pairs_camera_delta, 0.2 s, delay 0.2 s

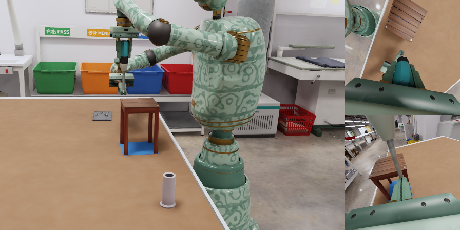R -216 -101 1635, 18 60 -78, -98 1 -22, 2. L -206 -253 1578, -5 96 29, -89 9 -45, 34. Base. Camera 588, 5 -96 -28

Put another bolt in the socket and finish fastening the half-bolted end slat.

R: position x=+0 y=+1 z=-1 grip=+15 | L: position x=+1 y=-1 z=+0 rotation rx=+0.3 ry=+0.0 rz=+0.0 grip=-34 | base forward=+0 left=+0 turn_left=+0.0
